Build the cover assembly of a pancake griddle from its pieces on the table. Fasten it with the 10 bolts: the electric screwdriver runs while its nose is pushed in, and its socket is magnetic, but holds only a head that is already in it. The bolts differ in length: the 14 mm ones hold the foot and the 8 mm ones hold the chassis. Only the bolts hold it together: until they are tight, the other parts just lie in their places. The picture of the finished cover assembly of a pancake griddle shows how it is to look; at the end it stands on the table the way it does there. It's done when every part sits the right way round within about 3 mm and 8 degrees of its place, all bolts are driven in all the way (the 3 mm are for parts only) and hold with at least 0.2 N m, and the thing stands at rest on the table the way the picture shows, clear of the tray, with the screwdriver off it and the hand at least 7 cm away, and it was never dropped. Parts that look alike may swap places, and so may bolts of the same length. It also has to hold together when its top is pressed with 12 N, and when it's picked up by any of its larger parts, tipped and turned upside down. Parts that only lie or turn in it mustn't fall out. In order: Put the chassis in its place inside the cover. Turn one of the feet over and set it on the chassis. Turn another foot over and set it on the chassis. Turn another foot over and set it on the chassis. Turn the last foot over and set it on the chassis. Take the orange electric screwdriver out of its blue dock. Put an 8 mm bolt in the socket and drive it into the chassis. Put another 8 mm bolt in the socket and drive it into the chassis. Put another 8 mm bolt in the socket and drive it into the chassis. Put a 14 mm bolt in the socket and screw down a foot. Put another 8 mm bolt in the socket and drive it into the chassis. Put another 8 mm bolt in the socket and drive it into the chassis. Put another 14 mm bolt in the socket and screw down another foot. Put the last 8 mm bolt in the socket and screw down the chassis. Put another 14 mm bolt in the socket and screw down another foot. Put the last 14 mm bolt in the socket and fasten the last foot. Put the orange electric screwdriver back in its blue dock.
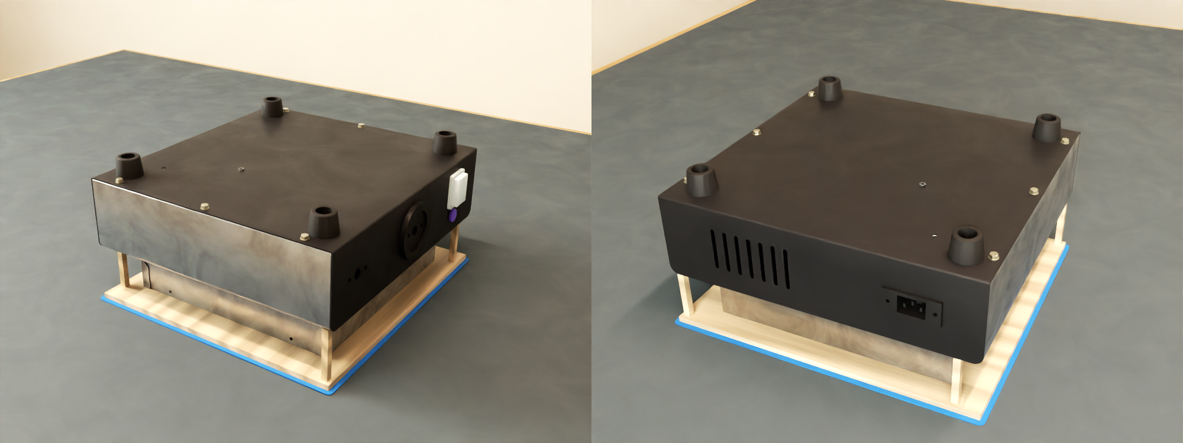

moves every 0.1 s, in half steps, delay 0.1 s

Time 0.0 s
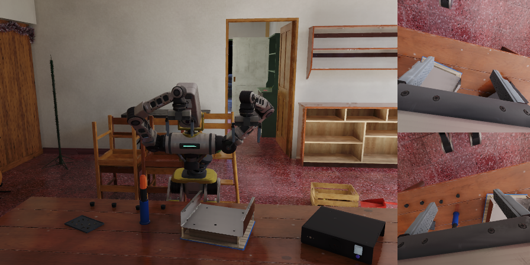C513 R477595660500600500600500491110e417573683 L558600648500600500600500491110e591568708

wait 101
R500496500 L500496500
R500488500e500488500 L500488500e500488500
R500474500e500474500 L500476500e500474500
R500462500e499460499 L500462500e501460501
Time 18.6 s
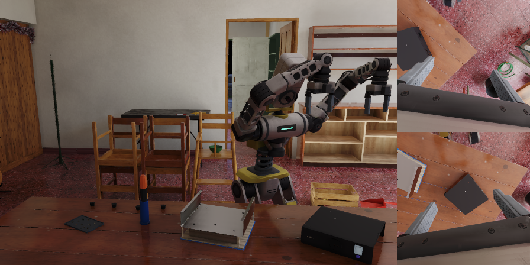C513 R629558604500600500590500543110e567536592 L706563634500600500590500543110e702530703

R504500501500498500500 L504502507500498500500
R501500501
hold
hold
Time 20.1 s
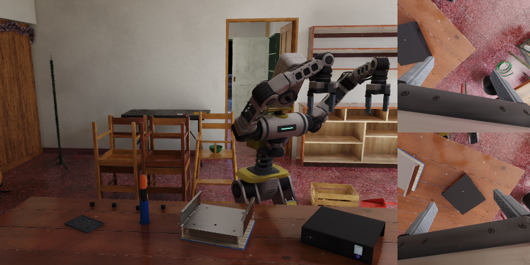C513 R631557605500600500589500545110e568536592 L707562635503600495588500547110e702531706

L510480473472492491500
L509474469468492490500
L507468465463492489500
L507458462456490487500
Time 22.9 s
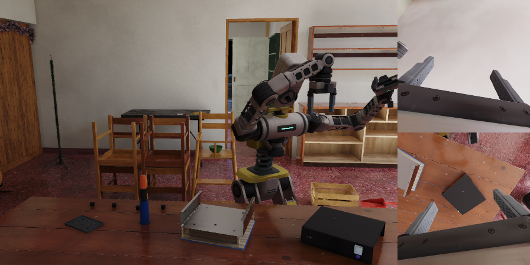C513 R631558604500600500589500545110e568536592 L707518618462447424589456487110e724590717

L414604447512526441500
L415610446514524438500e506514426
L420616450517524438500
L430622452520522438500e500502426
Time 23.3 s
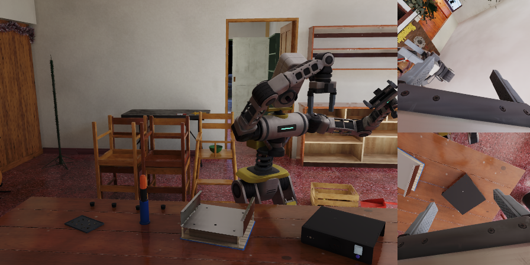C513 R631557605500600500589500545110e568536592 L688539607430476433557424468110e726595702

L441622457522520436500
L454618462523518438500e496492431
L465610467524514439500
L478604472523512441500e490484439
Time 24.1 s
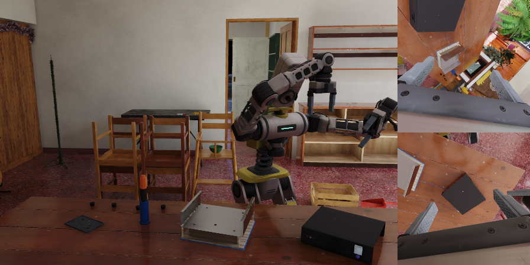C513 R631557605500600500589500545110e568536592 L672583592431557455478424438110e723591675

L520546489516500456500e486478463
L523538492516498459500
L521530493513498465500
L520522494509498469500
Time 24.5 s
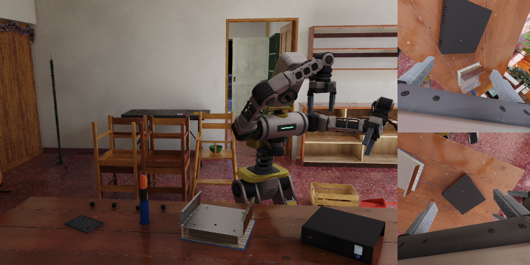C513 R631557605501600500589500545110e568535592 L676596589457584467452448429110e721586666

L518514496507498473500e490490479
L514508497507498479500
L508506497506498486500
L507504499503498492500
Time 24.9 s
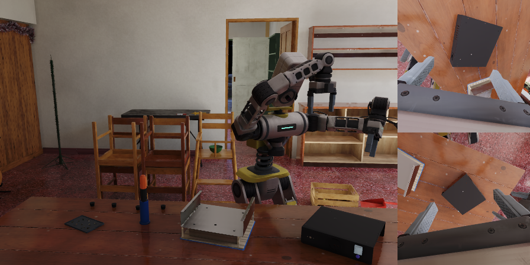C513 R631557604500600500589500545110e568536592 L680600588476593472444463426110e718583662

hold
hold
hold
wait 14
R499506496500506500495 L499506499500500500490
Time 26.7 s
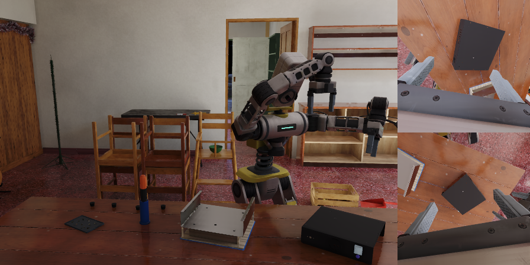C513 R631557604500600500589500545110e568536592 L681600588479594473444466425110e718583661

R497520486501514499500e483500503 L497518497
R493540470503530497485e465496501 L494538491499500501474
R490562453504548499500e453502493 L492560486497500503500
R486578443506560497484 L492578483496500501470
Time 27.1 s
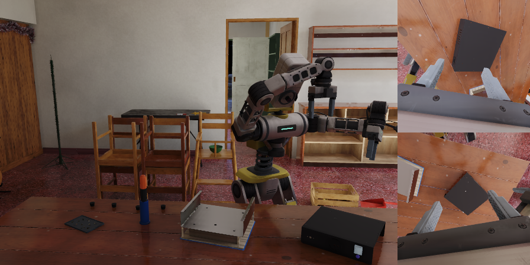C513 R630564600501600501595498530091e564536592 L680606587479594472444465425075e718585661

R482584439507566499500 L489590483496500501500
R481584438507568499485 L489592483497500503470
R482584436507568499500e463530477 L490590482497500503500
R483584435508568500484 L492590480496500501484
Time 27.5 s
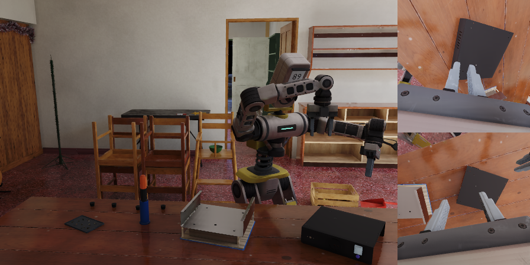C513 R627582587504600505598497481060e555541586 L678625583477593470444462426016e718594663

R483582435508568500500 L492590480494500503500
R482582433508568500484 L492588483
R482578433508568503500e480530483 L492582483497500503500
R481578435510568504486 L490566484496502501500
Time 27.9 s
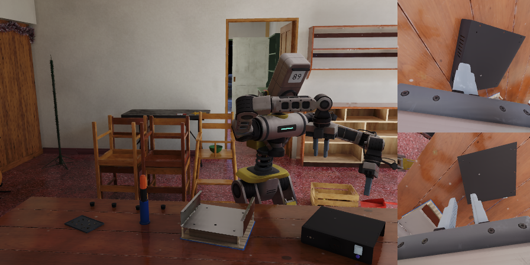C513 R623597575507599509581500441027e549548582 L676642580476591468445459427000e716604663

R483582438510566504500 L494546489
R485586436510568504493 L499526493499500501500
R489586435510568504500e506534486 L500510497
R489584435511566506495
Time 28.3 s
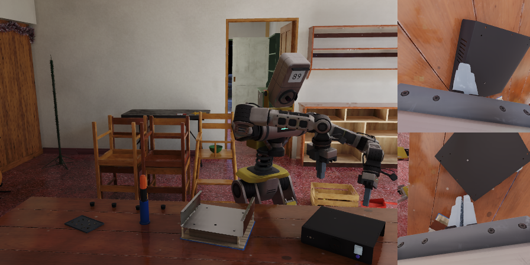C513 R619617559509599513536509407003e547556578 L675653577474590466445457428000e715608663

R486582435511566506500
R482582436511566506500
R480580441513566507500 L500500500
R485578442513566507500
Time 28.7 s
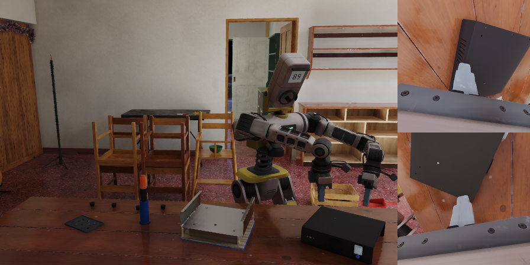C513 R616635545512598517487519403000e550565575 L675653577474590466445457428000e715609663

R485578442513564507500
R490566450510552507500
R495548463507536504500
R500526480503520503500
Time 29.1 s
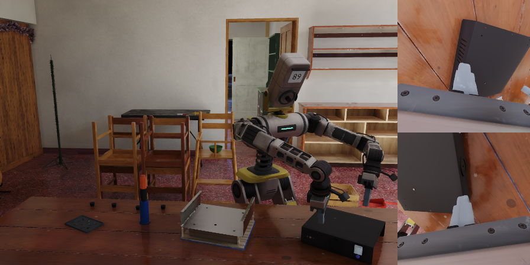C513 R613650534515597521447525419000e556576572 L675653577474590466445457428000e715609663

R500510492501508501500
hold
hold
hold
hold
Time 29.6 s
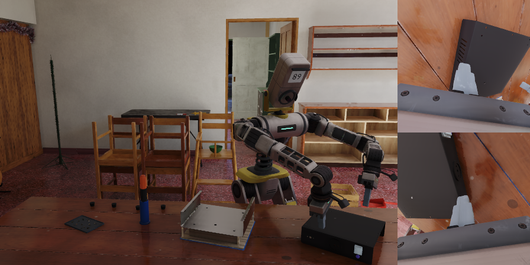C513 R613652532515597521442526423000e558579572 L675653577474590466445457428000e715609663

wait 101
R500504500 L500504500
R504514501 L500514497
R507526501 L501528496
R508540503499500499500 L500542494
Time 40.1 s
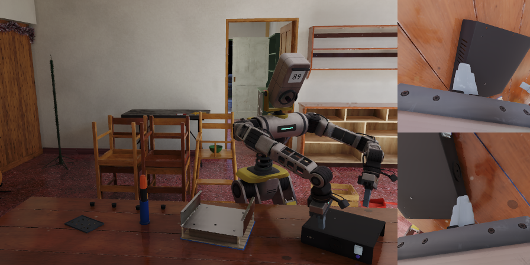C513 R614654533515597521442526423000e559580572 L675654577474590466445457428000e714609663

R510546504 L499550493
R510542507 L494542491
R511532509 L493530490
R514518511 L489518489
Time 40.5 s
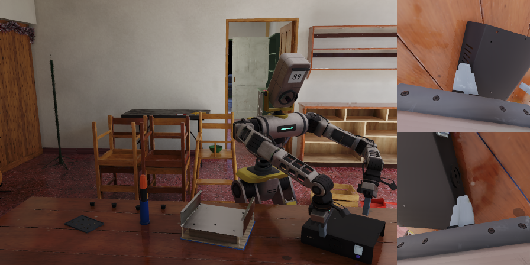C513 R615661533516597520442526423000e561585572 L675662576474590466445457428000e712613662

R515508513e510494501 L489508489
R514502511 L487502487
R515502513500500500500 L486502486
R520502514 L485500484
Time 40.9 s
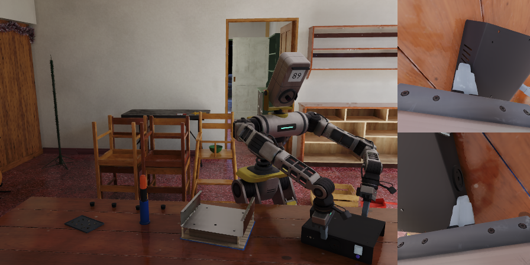C513 R617665535515597519441525423000e562585572 L673665574475591467445458428000e710613660

R521502516 L482500484
hold
hold
hold
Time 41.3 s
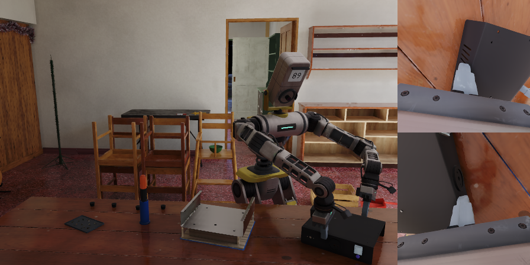C513 R617665535514597518441522423000e563584572 L672665573476592468445460427000e710613659

hold
hold
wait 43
Re500512500
Re494522500 Le494504494
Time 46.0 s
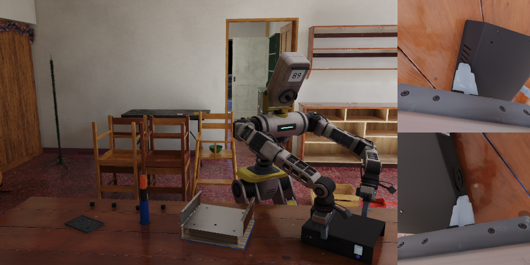C513 R617665535513597518441522423000e563584572 L672665573476592468445460427000e710613659

Re492530500
Re493532501 Le492500494
Re493536501
Re493538501
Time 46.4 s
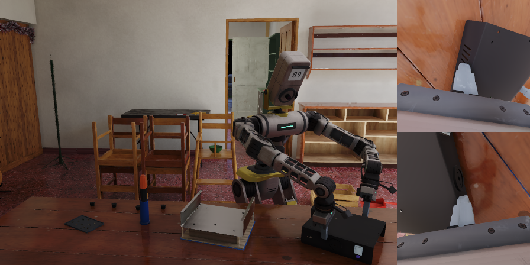C513 R618665535513598518441522423000e561589572 L673665573476591467445460427000e709612659

Re494536503 L480500489496502504500
Re497536503
Re500536506
Re501536507
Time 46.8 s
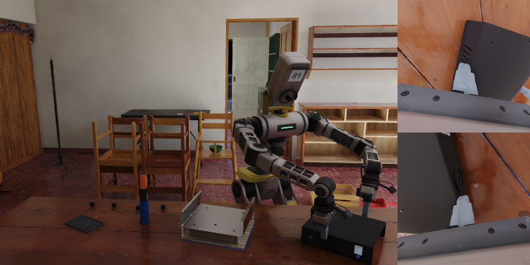C513 R618665535513597518441522423000e559595573 L673665573477592467445460427000e710613659

Re504534507
R520496514 L480494489
R520486514 L480486489
R520470514 L479470487
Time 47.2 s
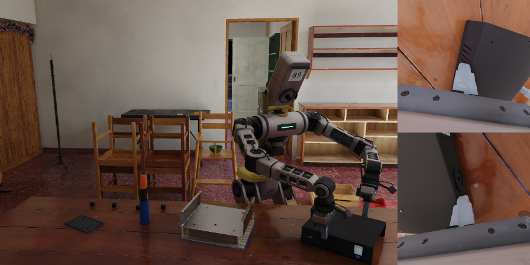C513 R618665535513597518440522423000e558601574 L673665573477592467445460427000e710613659

R523454514504500493500 L479452487
R524442519 L482442490494506506500
R528436526504502493500 L486436491496508504500
R532428536504506493500 L496426496496512504500
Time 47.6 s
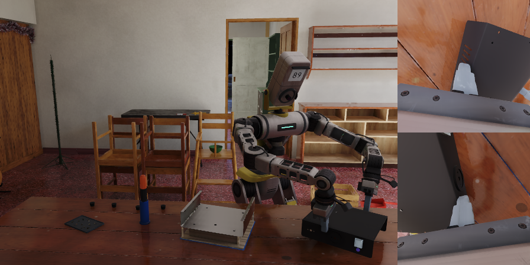C513 R618658536513597518440522423000e556598573 L673659572477592468445460427000e710610658

R537422548506510492500 L506418500497514503500
R542416557506512492500 L516416504497518503500
R546416561504514490500 L518416507497520503500
R551420565506516489500 L523418506500522503500
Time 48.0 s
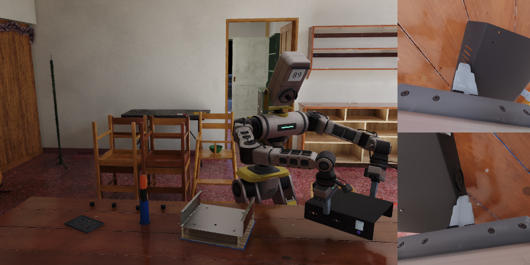C513 R621641543515597517433523430000e552592572 L680642574476593472438463431000e713603658

R553424568506518489500 L524422504500526503500
R558436572506522489500 L527434504500528503500
R560448578506524489500 L530448510500530500500
R563466584506526489500 L534466511500532500500
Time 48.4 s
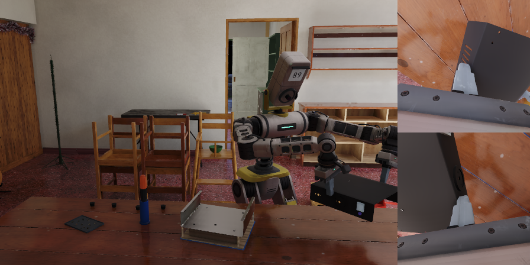C513 R627629554519597516424525440000e551588572 L690629577475594478428467439000e715595658

R566480589504526487500 L535482510500532500500
R567488591504526487500 L534492511500532500500
R569488589504528487500 L530492513500534500500
R570486588503528486500 L527492513500534500500
